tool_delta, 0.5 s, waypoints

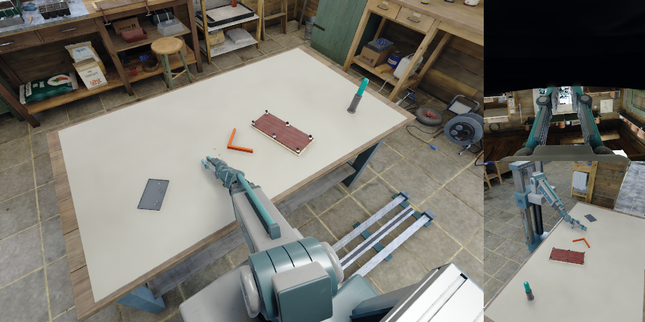R -165 872 669, -60 38 70, -76 0 -65, 17. Base. Camera 902, 0 79 61, 100 0 0

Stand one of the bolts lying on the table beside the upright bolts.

R503501502503500501493 B500500500
